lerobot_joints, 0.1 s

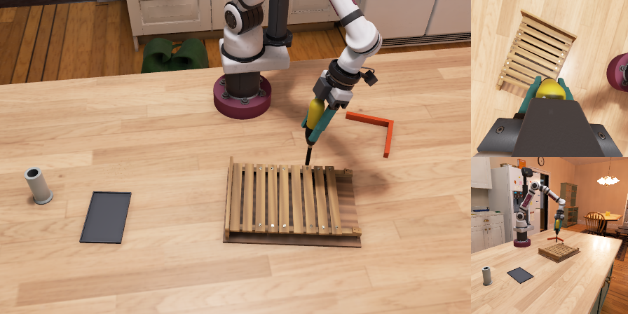R joints -30 21 106 -42 75 101, 336 107 190, 4 -35 -94, -99 -16 1, 34. Camera 1131 -171 995, -67 9 -74, 13 99 0
{"j1.pos": -30.5, "j2.pos": 20.8, "j3.pos": 105.7, "j4.pos": -42.0, "j5.pos": 75.0, "j6.pos": 101.5, "grip.pos": 43}

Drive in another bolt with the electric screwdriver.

{"j1.pos": -31.5, "j2.pos": 20.4, "j3.pos": 105.7, "j4.pos": -41.9, "j5.pos": 75.4, "j6.pos": 102.3, "grip.pos": 30}
